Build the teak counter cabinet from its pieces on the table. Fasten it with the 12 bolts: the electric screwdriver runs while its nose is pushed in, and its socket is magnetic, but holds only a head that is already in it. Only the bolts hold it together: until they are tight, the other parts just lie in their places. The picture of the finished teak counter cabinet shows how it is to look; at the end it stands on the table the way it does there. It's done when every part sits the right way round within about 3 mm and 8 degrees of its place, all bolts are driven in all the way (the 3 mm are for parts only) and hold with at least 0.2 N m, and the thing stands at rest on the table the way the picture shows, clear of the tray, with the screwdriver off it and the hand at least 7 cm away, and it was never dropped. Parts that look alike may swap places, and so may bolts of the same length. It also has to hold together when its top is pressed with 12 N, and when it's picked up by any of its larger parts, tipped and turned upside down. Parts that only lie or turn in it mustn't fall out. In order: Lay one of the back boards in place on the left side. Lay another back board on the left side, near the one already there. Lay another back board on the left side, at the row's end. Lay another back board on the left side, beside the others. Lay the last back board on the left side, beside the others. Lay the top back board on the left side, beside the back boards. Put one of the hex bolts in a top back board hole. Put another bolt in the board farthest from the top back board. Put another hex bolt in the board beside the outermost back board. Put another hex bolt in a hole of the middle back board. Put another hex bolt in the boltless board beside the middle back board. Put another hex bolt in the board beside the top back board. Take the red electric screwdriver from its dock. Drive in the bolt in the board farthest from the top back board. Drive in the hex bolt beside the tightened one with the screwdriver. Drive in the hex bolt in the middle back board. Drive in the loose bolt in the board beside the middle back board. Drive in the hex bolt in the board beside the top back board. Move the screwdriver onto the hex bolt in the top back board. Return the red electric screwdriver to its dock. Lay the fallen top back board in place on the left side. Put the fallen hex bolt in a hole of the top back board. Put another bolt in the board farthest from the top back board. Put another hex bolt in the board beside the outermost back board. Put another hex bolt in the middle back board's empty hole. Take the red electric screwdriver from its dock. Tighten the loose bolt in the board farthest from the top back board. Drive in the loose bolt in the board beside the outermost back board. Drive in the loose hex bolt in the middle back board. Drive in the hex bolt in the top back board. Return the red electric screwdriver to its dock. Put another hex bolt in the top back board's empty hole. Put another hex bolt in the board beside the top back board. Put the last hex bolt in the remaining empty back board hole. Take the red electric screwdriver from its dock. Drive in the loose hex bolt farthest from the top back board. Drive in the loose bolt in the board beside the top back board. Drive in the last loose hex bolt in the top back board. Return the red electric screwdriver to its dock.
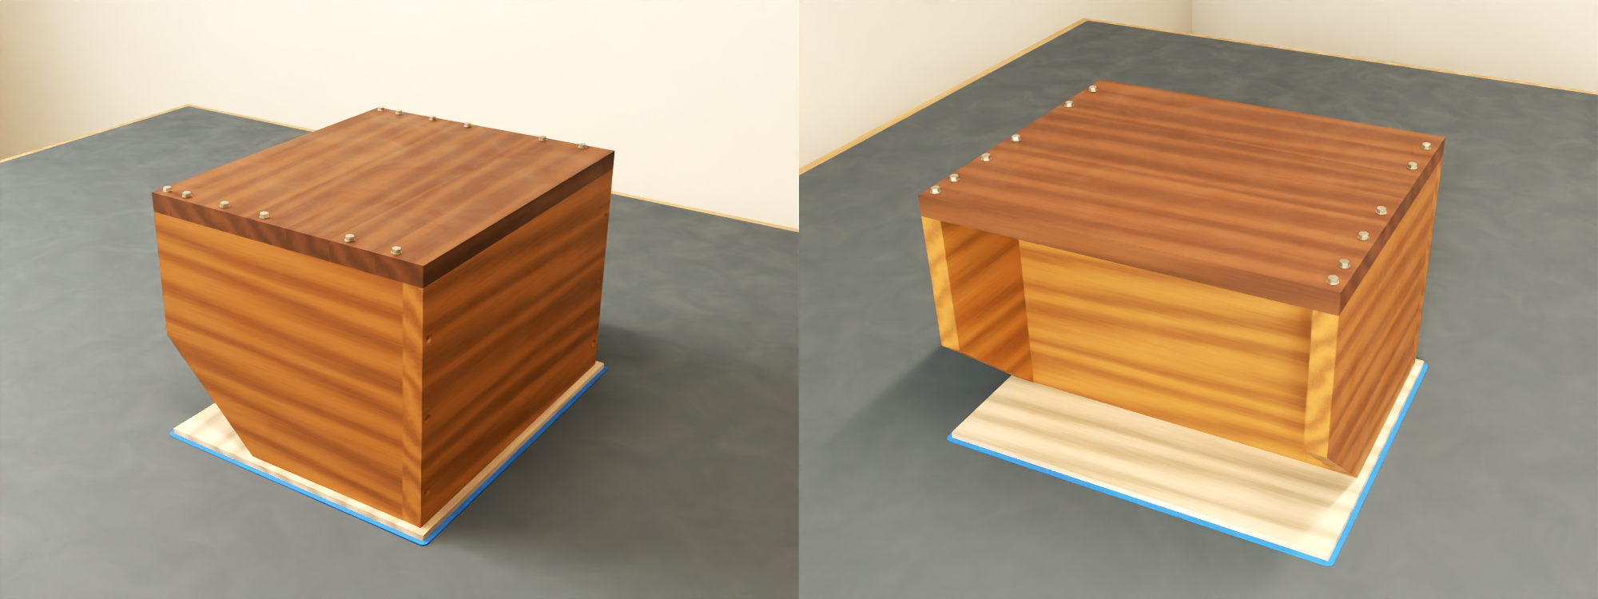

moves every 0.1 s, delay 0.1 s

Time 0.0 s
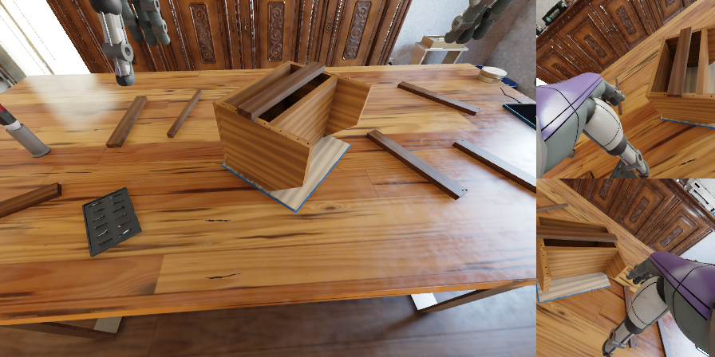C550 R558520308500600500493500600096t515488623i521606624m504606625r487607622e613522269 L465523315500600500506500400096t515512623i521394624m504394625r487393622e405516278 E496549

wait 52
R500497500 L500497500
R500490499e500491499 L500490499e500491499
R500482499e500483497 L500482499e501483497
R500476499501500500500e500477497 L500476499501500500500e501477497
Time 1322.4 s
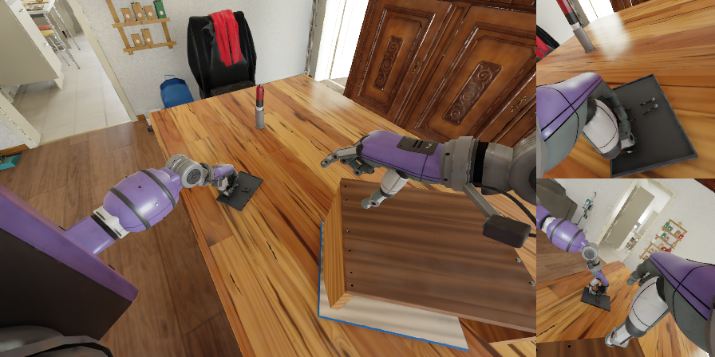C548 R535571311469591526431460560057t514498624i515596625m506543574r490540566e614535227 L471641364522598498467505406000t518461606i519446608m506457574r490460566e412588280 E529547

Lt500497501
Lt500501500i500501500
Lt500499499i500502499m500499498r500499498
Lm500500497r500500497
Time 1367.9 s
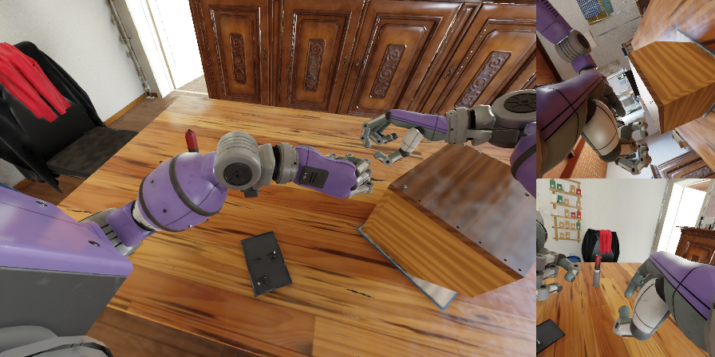C548 R554576337441581494442463573008t517528606i518558607m506544572r490540564e598548251 L541571321571523566432500573008t517470606i518436607m506457575r490460566e427589292 E529547

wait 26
R500501499
R499505495499502499500
R498510488499505497500
R497517479498509494500
R496524471497513492500
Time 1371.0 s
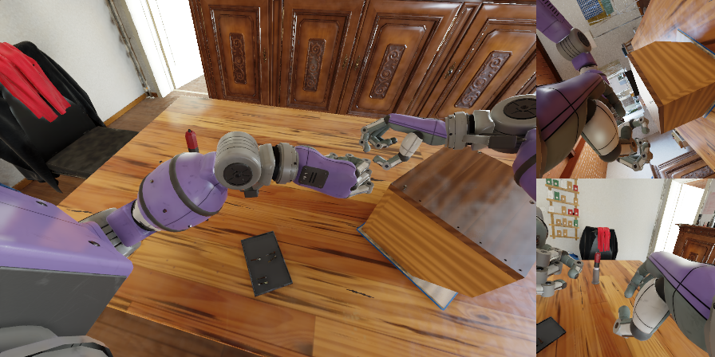C548 R554578335443582496444465575008t517528606i518558607m506544572r490540564e601548247 L541571321571523566432500573008t517470606i518436607m506457575r490460566e427589292 E529547

R493529466496515492500
R490530465496515492500e520484466
R488529467496514492500
R488527472496513492500
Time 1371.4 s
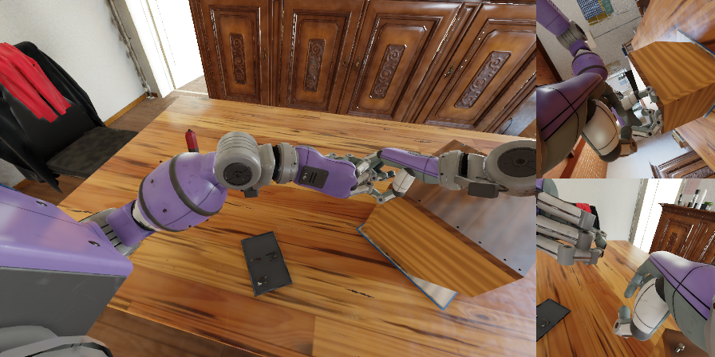C548 R551591321454589502458476587008t517528606i518558607m506544572r490540564e611545232 L541571321571523566432500573008t517470606i518436607m506457575r490460566e427589292 E529547

R487526475496511493500
R485525477496510494500e501505495
R484525480496509494500
R480528480497510493500
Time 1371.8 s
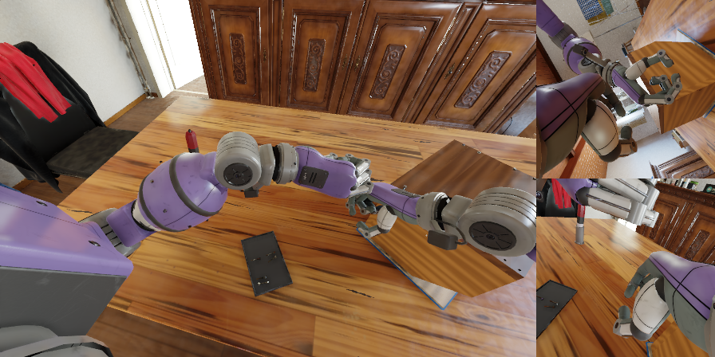C548 R546602310464593504471485594008t517528606i518558607m506544572r490540564e613540228 L541571321571523566432500573008t517470606i518436607m506457575r490460566e427589292 E529547

R475531481497510492500
R470531485498508493500
R467529489498506493500
R464527494499503494500
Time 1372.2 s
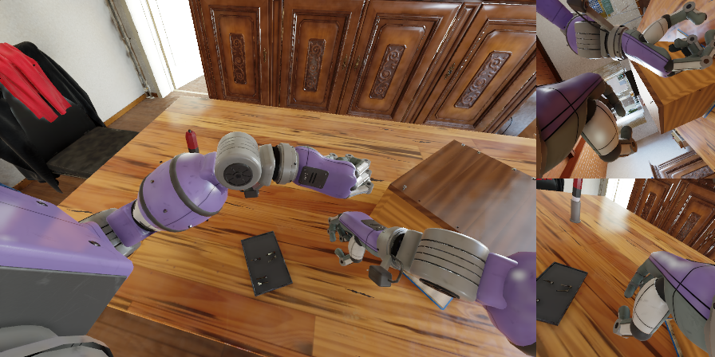C548 R535616301474597503483492598008t517528606i518558607m506544572r490540564e609556228 L541571321571523566432500573008t517470606i518436607m506457575r490460566e427589292 E529547

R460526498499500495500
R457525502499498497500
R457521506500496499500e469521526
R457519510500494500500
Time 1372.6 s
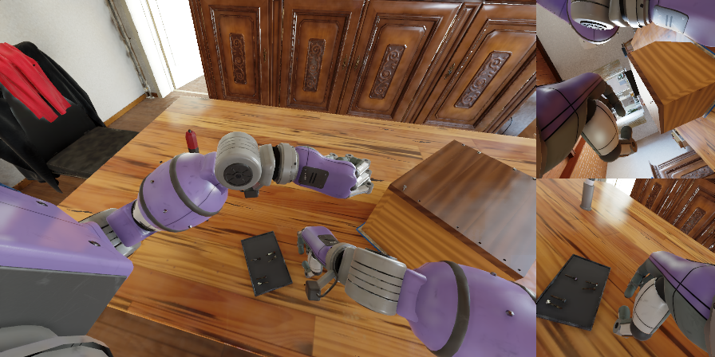C548 R519627300481598502484495599008t517528606i518558607m506544572r490540564e597570238 L541571321571523566432500573008t517470606i518436607m506457575r490460566e427589292 E529547

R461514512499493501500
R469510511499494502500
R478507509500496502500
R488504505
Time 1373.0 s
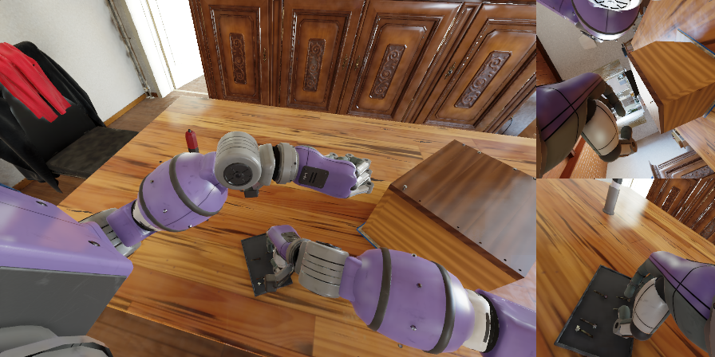C548 R502634304480598499475496597008t517528606i518558607m506544572r490540564e585575248 L541571321571523566432500573008t517470606i518436607m506457575r490460566e427589292 E529547

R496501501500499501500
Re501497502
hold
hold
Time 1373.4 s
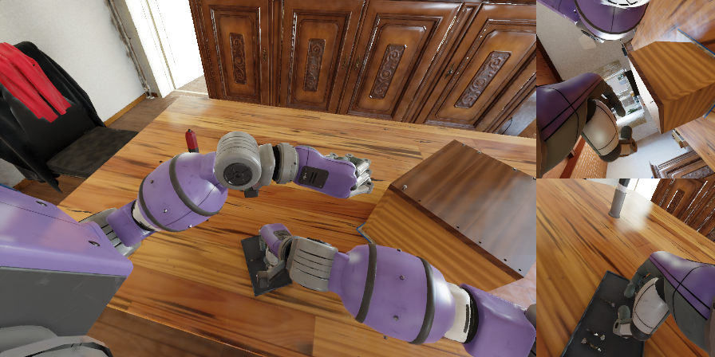C548 R498635306478598498473496596008t517528606i518558607m506544572r490540564e582575250 L541571321571523566432500573008t517470606i518436607m506457575r490460566e427589292 E529547

hold
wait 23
R499501500t500501499i500499499
R497502499500503500500t500502499i500498499m500500498r500501498
R494504497500506500500m500500497
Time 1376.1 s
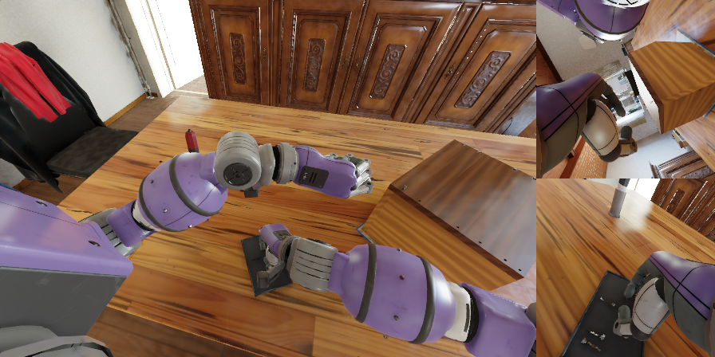C548 R498635306478598498473496596007t517528606i518558607m506544572r490540564e582575250 L541571321571523566432500573008t517470606i518436607m506457575r490460566e427589292 E529547

R490507496500508500500r500501498
R488509496500509500500m500500498r500500498
R491509497501507499500r500500498
R495507498501504499500m500500499
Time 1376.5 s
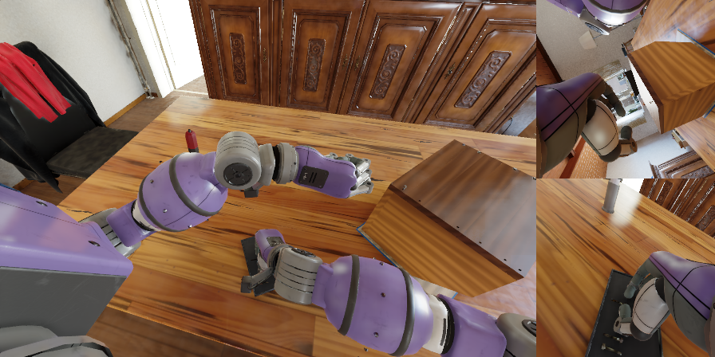C548 R494638304478598501485496599005t517530605i519556606m506544568r490541561e578581248 L541571321571523566432500573008t517470606i518436607m506457575r490460566e427589292 E529547

R498506499
R500506500
R500505500m500500499
hold
